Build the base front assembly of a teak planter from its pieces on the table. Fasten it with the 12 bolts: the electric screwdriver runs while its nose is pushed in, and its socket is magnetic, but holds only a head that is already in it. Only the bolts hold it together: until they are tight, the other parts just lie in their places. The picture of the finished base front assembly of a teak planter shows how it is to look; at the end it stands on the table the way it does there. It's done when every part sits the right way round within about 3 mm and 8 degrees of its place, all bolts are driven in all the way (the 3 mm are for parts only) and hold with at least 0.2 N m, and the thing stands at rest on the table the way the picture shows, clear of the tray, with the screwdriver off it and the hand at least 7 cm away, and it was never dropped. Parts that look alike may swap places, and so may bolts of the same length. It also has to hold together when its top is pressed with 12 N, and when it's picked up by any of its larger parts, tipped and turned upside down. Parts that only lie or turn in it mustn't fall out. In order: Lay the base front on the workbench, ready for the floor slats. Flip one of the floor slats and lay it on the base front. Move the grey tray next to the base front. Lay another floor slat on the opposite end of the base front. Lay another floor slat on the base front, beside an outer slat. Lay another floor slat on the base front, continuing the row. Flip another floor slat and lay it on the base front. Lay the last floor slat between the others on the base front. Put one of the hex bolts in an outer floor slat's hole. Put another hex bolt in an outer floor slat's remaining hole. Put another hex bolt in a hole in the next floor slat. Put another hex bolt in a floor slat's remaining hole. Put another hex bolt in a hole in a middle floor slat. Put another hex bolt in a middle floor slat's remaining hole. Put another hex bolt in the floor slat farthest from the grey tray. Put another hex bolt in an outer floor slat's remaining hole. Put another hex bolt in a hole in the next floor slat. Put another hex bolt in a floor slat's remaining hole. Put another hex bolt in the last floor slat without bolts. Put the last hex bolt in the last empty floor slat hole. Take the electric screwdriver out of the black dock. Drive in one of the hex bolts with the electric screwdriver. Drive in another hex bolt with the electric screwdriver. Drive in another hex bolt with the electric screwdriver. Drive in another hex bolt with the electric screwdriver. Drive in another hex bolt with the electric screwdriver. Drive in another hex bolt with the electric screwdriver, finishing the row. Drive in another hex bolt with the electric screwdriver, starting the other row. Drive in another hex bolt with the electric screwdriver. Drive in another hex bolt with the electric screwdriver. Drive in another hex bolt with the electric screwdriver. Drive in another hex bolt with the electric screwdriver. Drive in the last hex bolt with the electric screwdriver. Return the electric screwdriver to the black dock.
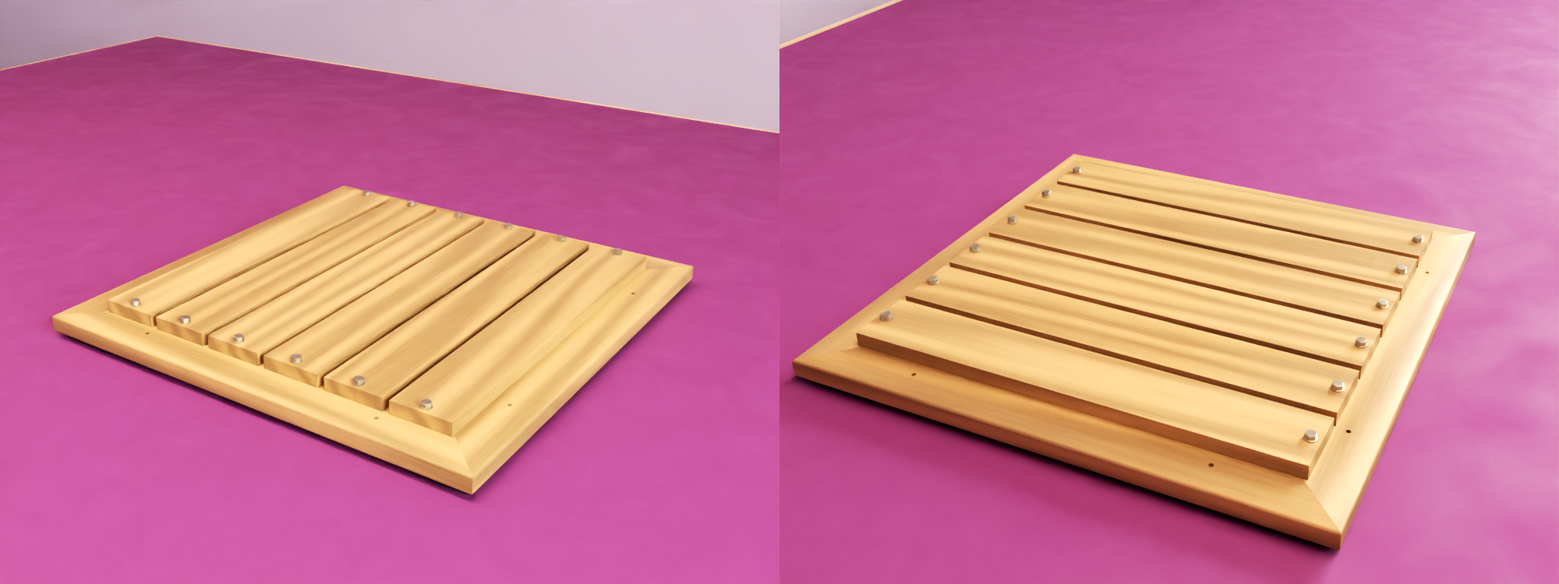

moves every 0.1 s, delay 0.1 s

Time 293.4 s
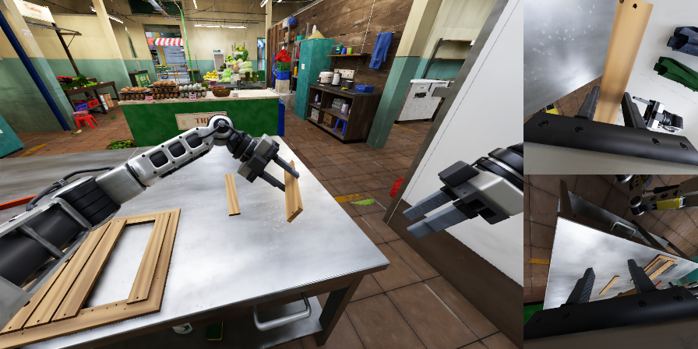C532 R569564306446583511449477417058e627542238 L521565342582555484556418505038e422553307 E511533

R493495504512487506500 L505478495501502482500
R493495504512487506500 L506478495501502481500
R494494503512487506500 L505478496501502481500
R493494504512487506500e500501498 L504479496501502481500
R493495504513488506500 L504479496501501482500
